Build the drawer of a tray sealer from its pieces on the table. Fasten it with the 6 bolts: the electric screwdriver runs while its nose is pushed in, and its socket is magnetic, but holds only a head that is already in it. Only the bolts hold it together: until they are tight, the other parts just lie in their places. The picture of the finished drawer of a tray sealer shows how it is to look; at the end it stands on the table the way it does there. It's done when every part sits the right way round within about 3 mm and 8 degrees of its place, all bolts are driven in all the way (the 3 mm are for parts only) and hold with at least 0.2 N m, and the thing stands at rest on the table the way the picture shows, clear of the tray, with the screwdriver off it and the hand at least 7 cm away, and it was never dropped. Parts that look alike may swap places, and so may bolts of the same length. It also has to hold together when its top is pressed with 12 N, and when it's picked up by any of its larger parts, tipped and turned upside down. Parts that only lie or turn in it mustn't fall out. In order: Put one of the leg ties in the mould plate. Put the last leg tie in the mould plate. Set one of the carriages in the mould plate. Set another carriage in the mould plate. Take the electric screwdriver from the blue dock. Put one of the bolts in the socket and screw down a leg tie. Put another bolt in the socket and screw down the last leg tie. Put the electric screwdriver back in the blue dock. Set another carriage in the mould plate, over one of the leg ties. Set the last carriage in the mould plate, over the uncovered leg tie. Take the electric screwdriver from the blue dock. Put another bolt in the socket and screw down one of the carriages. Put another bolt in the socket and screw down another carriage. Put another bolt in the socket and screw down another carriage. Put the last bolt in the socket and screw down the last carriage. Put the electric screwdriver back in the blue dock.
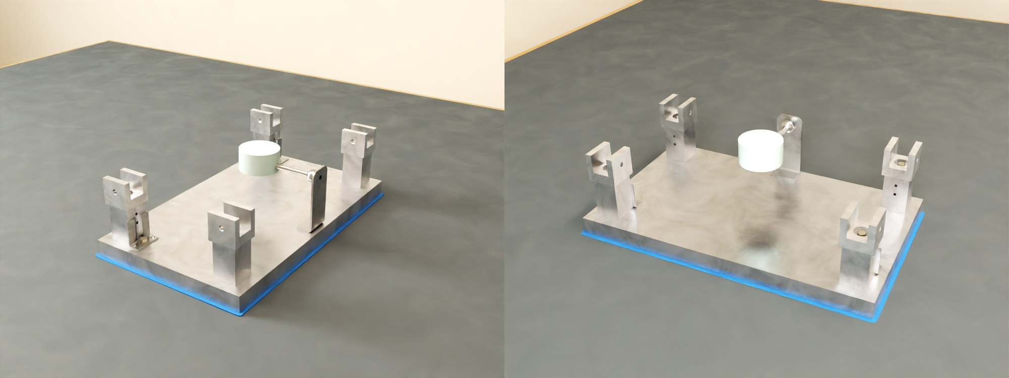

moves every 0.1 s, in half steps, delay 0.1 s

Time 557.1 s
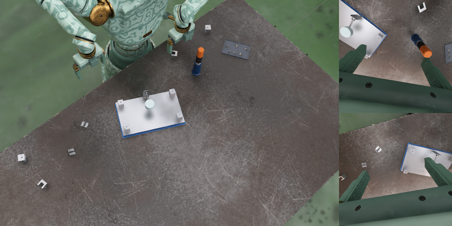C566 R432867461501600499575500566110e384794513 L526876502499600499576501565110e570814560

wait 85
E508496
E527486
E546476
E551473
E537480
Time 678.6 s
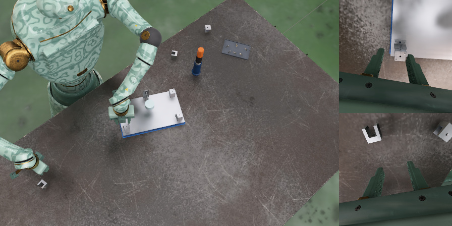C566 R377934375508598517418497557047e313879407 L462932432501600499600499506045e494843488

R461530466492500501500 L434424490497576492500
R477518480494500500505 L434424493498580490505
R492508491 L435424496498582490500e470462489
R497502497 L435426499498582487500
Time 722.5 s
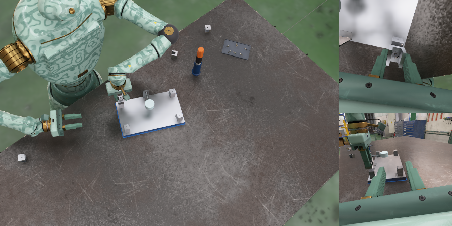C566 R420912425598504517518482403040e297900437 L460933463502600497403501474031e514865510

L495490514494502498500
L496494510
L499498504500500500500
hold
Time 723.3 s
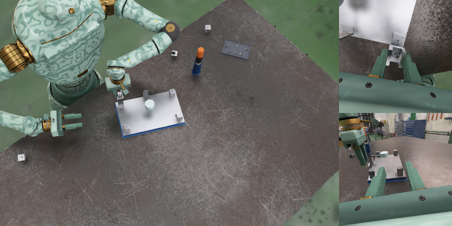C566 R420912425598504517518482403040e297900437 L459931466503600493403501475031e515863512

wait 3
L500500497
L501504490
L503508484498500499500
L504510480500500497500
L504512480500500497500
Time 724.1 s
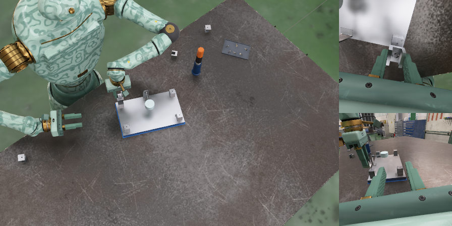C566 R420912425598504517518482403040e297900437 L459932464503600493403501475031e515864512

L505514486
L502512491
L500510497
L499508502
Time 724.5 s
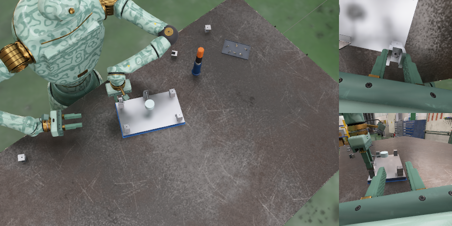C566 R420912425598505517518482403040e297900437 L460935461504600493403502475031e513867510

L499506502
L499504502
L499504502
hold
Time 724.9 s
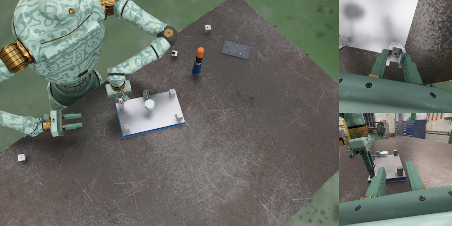C566 R420912425598505517518482403040e297900437 L460937461504600493403502475031e513868510

hold
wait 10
L499502502500500500515
L499502502500500500511
hold
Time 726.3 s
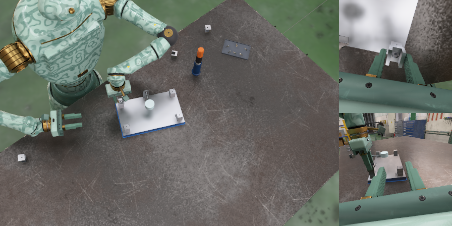C566 R420912425598504517518482403040e297900437 L460937461504600492403502475045e513868510

hold
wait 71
L499494502
L499486502
L500472503
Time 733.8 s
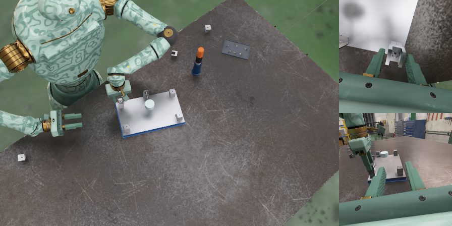C566 R420912425598504517518482403040e297900437 L460937461504600492403502475042e513868510

L503460505500496500500
L513456509500488497500
L529464512500476497500
L544476517498464496500
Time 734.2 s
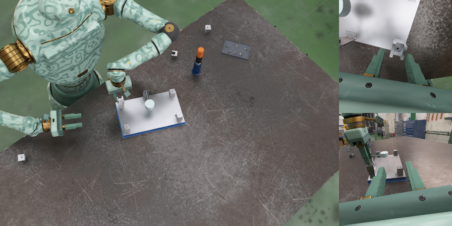C566 R420912425598504517518482403040e297900437 L462929463506600492405503469042e514862510

L557490523497454495500
L569498531498444493500
L578498536495436493500
L585498542492428491504
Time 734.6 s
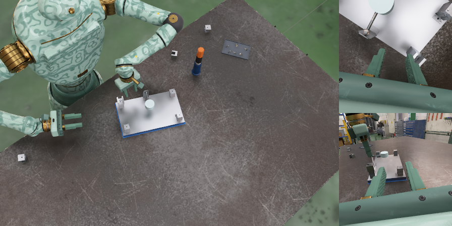C566 R420912425598504517518482403040e297900437 L475927468512599494423505436042e519856519

L592498553489420488500
L593500560486414488500
L591500560482414487500
L589502562479414487500
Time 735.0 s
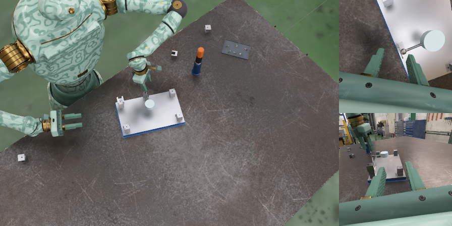C566 R420912425598504517518482403040e297900437 L494927480523597495473501404046e523853536

L585504566478414486500
L583506572475416486500
L580506575473416485500
L576508580471418485500
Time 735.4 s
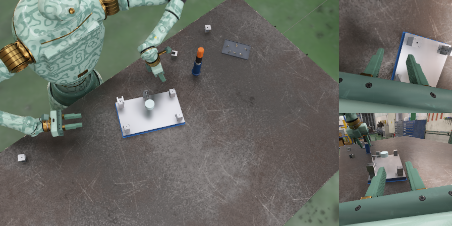C566 R420912425598504517518482403040e297900437 L514928496536593497542481411046e522855561

L575510581468420485500
L575512584465420485504
L573510587463422484500
L568508589462424483500
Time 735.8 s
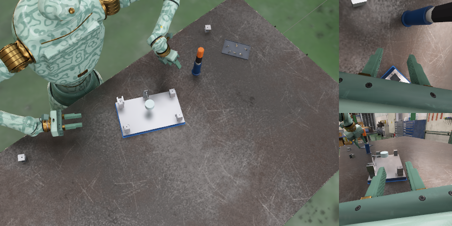C566 R420912425598504517518482403040e297900437 L528930511546589498576459450050e518858578

L564506588459426483500
L561506588456428483500
L557508587454430483500
L554506590454434483503
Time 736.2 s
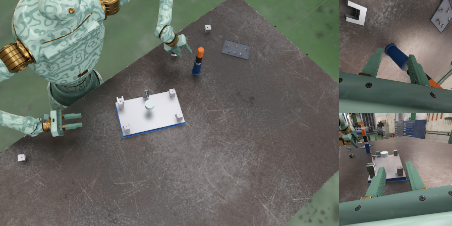C566 R420912425598504517518482403040e297900437 L544932532558581500580443519050e504859599

L558504595454436483500e436506561
L556506600451436484495
L552512599449438482500e437512548
Re502498507 L548514595449442482500
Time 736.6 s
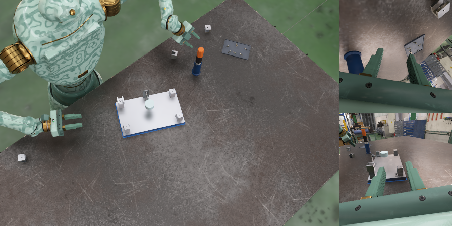C566 R420912425598505517518482403040e297900436 L555933550567575501556449566048e494860609

L545514592449448482500e444522534
L541512586454454483500
L533512574459460486500
L528510565464466487500e457532516
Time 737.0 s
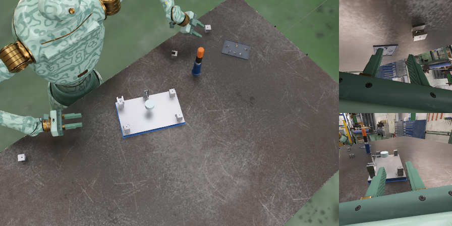C566 R420911425598504517518482403040e297900437 L564936569574567503520474594048e482864616

Re502498501 L524510561467470490500
L521514552471476491500e468536506
Re503496508 L514524539478482492500
L506534524488488495500e487538497
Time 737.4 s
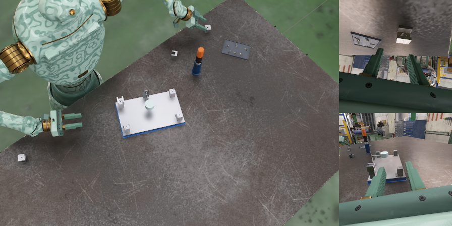C566 R420912425598505517518482403040e297900436 L569939581579562504498496600048e475870619

L503526508494494498500
L500524503
hold
hold
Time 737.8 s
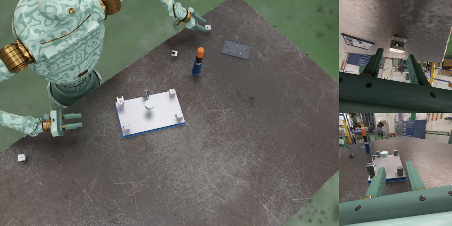C566 R420912425598504517518482403040e297900437 L570945583579561505494501600048e473876618

hold
hold
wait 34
L502502501
L505506504
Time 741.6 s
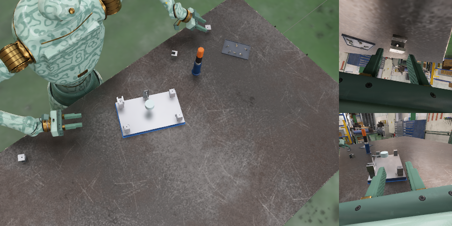C566 R420912425598504517518482403040e297900437 L570944583579561505494500600048e473876618

L512512505500498500500
L519518506
L523520504
L524516503
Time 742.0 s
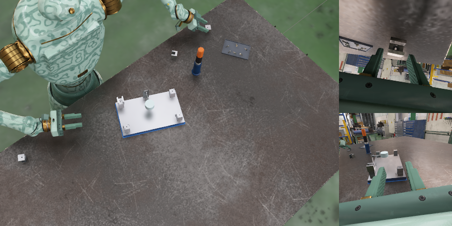C566 R420912425598505517518482403040e297900437 L574948584579561505493500600048e477878616

L522506511501498498500e545462488
L516506509e578416478
L508512497499502502500e573426471
L504512493
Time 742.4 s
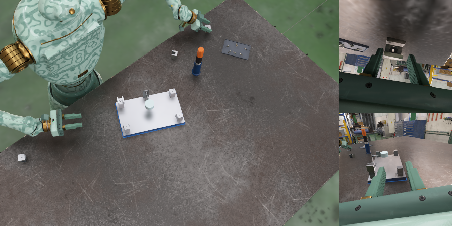C566 R420912425598505517518482403040e297900437 L578950585580560506493500600048e486869613

Le518488489
L500500500
hold
hold
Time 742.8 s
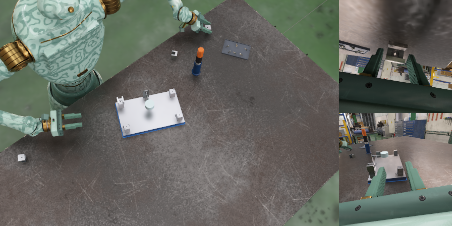C566 R420912425598505517518482403040e297900437 L578951585579561505493501600048e491864610

hold
L499498502500500500460
L500498500500500500460
L500500500500500500460
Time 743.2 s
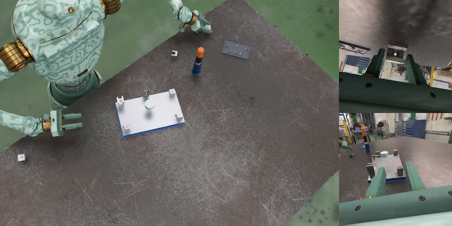C566 R420912425598504517518482403040e297900437 L578951585579561505493501600030e491864610

L500500500500500500490
L500500500500500500490
L500500500500500500490
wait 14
L500496500
L500488500
L497476497499500502500e495484506
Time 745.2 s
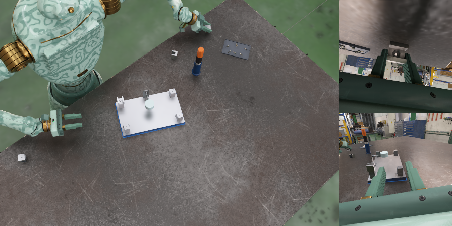C566 R420912425598505517518482403040e297900437 L578951585579561505493500600031e491864610

Re498502496 L489464491499500504500
L477454480498498511500e483468514
Re498502496 L467448468496498520500
L456444451492498527500e488452508
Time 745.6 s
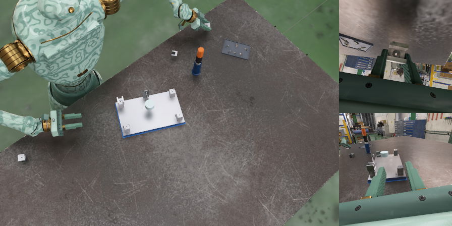C566 R420912425598505517518482403040e297900437 L576944583576564505493501600031e488861613

L446452434492500533500
L441454422491500537500
L433460418490500539500
L430464415489498540500e516492490
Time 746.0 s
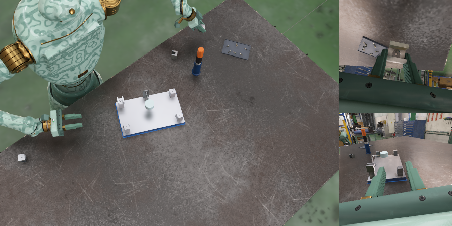C566 R420911425598504517518482403040e297900437 L564934570560580501491505599031e487852614

L436470409490498542500
L441476406493498542500
L442484405493498542500
L445486402493498542500
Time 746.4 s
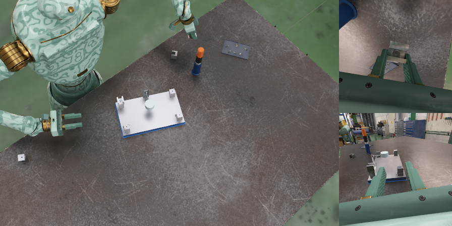C566 R420912425598504517518482403040e297900437 L550928551534594496487509599031e492851610

L448488401492496543500
L449492400493496542500
L449494397494498540500
L449500397494498540500
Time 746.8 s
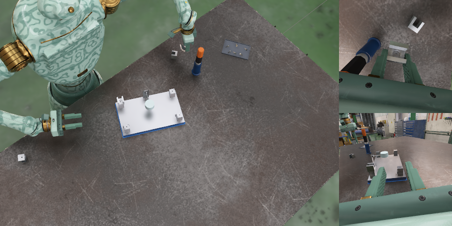C566 R420912425598505517518482403040e297900437 L539925530504600491482509598031e504855599

L451504398494496540500
L455508400494496537500
L459510398495498536500
L463514399495498536500
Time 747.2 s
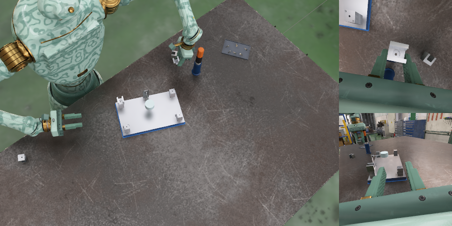C566 R420912425598505517518482403040e297900437 L528926508475596487478507597031e515861582

L468518400495498536500e529528406
L474520408496498531500
L479518421498498527500
L482516439497498521500
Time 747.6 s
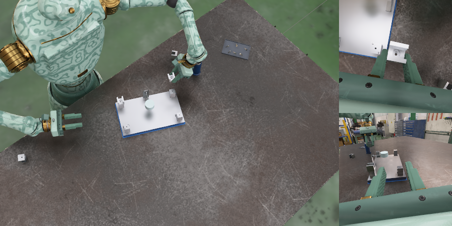C566 R420912425598505517518482403040e297900437 L520930487452586485475503597031e521868562

L487514460498498514500
L494508476
hold
L500500500
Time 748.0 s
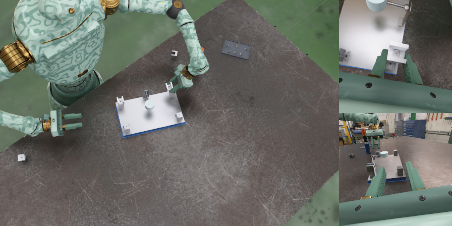C566 R420912425598505517518482403040e297900437 L517933477442580484474501597031e522872551

hold
L500500500499500502500
L500498500
hold
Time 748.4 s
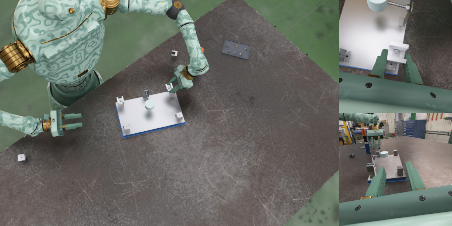C566 R420912425598505517518482403040e297900437 L517933477442579483474501597031e522872551

hold
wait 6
L502500501
L506506500
L511510499
